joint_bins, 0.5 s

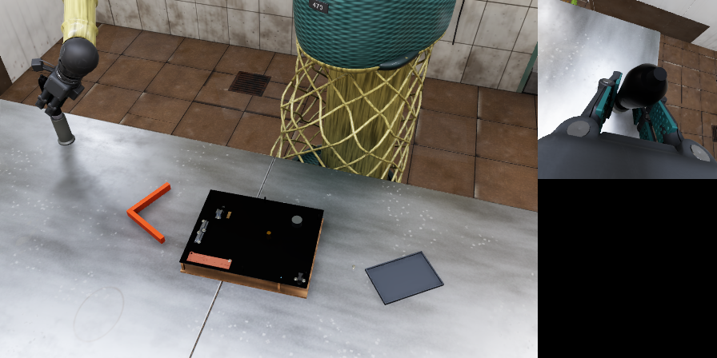R joints 98 56 62 105 55 90 -55, 766 -464 896, 22 -60 -77, -94 -35 0, 29. Torso joints 673. Base. Camera 1225 703 1762, -52 -45 -73, -65 76 0

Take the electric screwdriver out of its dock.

144 131 130 133 138 138 119 44 128 128 128 128
